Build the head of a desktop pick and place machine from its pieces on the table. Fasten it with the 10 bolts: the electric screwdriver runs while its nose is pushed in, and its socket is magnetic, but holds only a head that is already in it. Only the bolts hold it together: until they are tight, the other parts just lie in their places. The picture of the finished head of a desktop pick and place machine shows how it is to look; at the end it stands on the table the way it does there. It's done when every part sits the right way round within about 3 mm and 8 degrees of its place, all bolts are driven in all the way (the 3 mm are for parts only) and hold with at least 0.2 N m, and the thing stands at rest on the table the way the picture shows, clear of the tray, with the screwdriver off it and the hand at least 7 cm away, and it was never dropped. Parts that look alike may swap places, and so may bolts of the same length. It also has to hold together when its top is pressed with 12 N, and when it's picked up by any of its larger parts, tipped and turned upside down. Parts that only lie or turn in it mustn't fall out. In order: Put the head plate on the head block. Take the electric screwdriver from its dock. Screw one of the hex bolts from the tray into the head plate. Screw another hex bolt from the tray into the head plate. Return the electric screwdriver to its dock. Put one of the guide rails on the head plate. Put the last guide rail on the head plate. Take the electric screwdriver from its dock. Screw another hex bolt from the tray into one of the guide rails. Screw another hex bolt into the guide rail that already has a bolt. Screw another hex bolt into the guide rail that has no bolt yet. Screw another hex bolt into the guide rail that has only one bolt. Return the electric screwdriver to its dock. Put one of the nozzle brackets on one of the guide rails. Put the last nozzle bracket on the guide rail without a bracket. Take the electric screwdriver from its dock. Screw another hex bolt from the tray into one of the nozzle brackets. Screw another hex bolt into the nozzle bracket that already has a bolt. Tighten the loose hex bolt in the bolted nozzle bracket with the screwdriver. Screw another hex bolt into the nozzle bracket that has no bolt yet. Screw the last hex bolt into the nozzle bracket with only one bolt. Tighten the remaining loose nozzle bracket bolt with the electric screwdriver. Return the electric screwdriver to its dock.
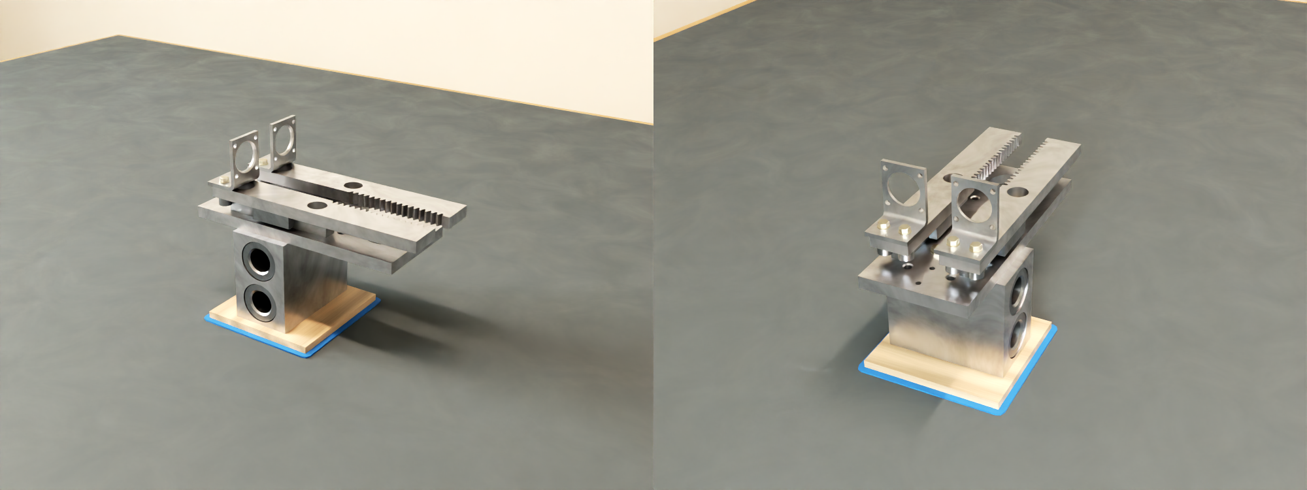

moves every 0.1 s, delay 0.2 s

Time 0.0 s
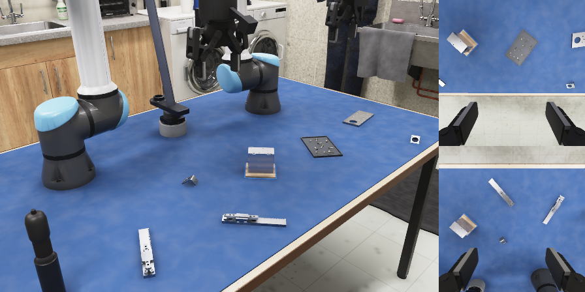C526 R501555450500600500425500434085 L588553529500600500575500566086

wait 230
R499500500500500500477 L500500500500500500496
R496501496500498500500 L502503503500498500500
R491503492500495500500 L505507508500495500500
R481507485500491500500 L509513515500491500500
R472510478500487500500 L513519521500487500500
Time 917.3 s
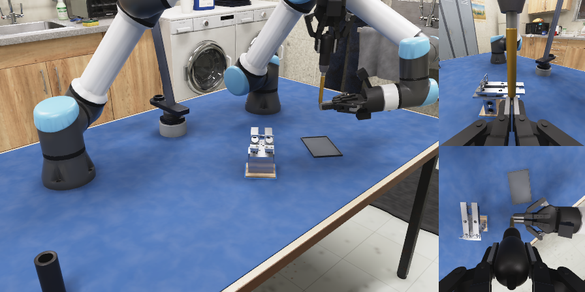C526 R575557522500600504600500494035 L578599522401515507507500600002

L500500500
R499498500
R498497500
R494496499 L501500500
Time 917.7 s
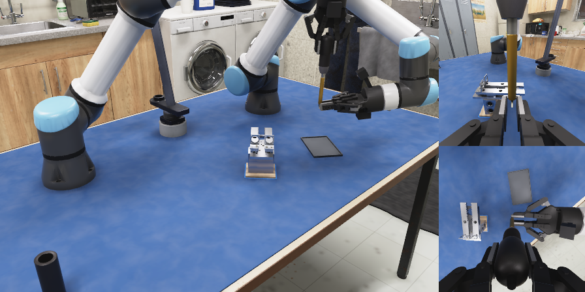C526 R575558522500600504600500494035 L578599522401515507507500600012

R490496498 L503500500
R482497494 L508499500
R474501490 L514498499500500500540
R465503485 L521495498500500500540
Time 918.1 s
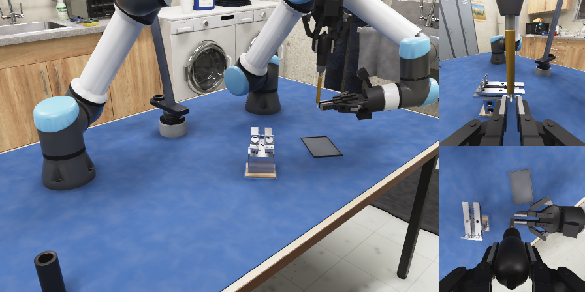C526 R571557521500600504600500494035 L579599522401515507507500600012

R460506482 L527491498500500501540
R458507480 L531487498500500501515
R456507480 L533486498
R456506479 L526487498
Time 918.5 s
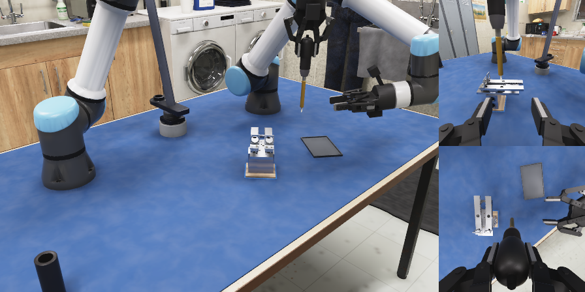C526 R556560514501600505600500494035 L589596522401515506506500600061

R457507480 L517491499
R458508480 L509495500
R462509481499500501500
R468512485
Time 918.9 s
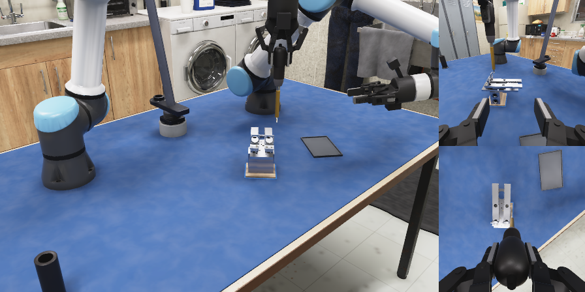C526 R537563505501600505600499494035 L599591521401515506506500600060

R478515490
R489517494
R496518498500500501500
R499515500
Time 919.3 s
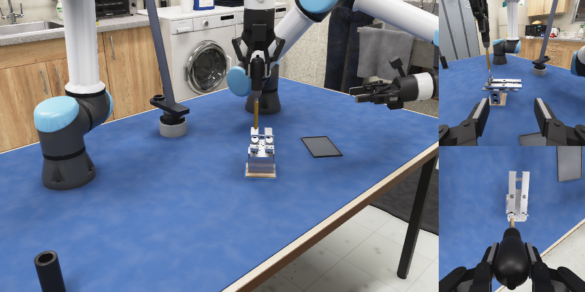C526 R524570499500600504600500494035 L600591521401514506506500600060

R500510500
hold
R500501500
hold
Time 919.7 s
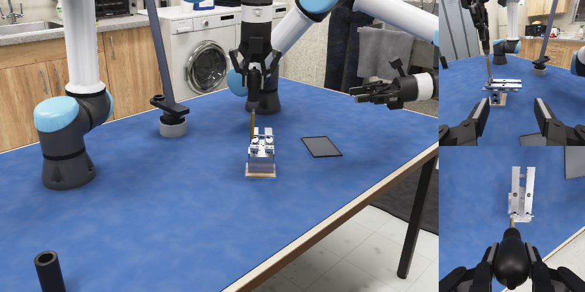C526 R524576499499600504600501494035 L600591521401514506506500600060

hold
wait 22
R500499499501500499500
R499500498
R499501499
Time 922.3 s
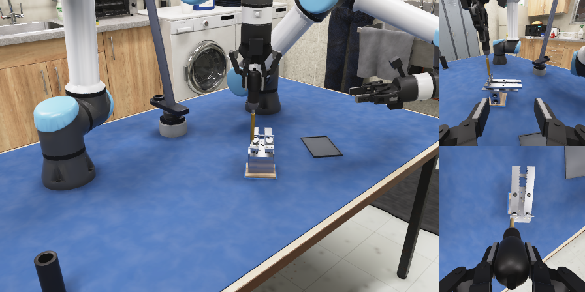C526 R524576499500600504600501494035 L600591521401514506506500600060

R500502500
R500503500
R500504500
R500504500
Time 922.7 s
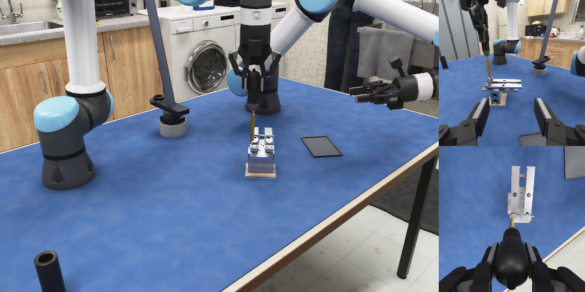C526 R524577498500600505600500494035 L600591521401514506506500600060

R500503500
R500502500
R500501500
hold
